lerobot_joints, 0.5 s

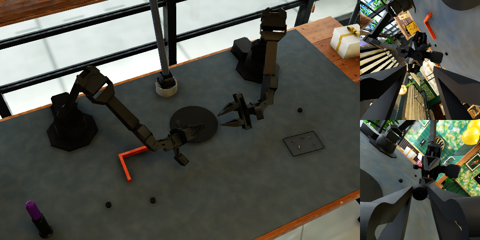R joints 37 29 104 110 65 -2, 378 -19 144, -9 99 -6, 69 10 71, 20. L joints 31 23 112 108 66 -83, 385 71 149, -2 -100 -10, 59 7 -81, 38. Camera 1222 -504 1310, -59 28 -76, 43 90 0
{"right_j1.pos": 36.6, "right_j2.pos": 29.1, "right_j3.pos": 103.8, "right_j4.pos": 110.1, "right_j5.pos": 64.9, "right_j6.pos": -2.1, "right_grip.pos": 30, "left_j1.pos": 30.8, "left_j2.pos": 22.9, "left_j3.pos": 112.3, "left_j4.pos": 108.0, "left_j5.pos": 65.5, "left_j6.pos": -83.5, "left_grip.pos": 57}

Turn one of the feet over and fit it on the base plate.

{"right_j1.pos": 35.7, "right_j2.pos": 27.6, "right_j3.pos": 94.9, "right_j4.pos": 76.0, "right_j5.pos": 65.8, "right_j6.pos": -2.5, "right_grip.pos": 22, "left_j1.pos": 16.3, "left_j2.pos": 9.8, "left_j3.pos": 119.4, "left_j4.pos": 78.9, "left_j5.pos": 63.2, "left_j6.pos": -60.6, "left_grip.pos": 62}
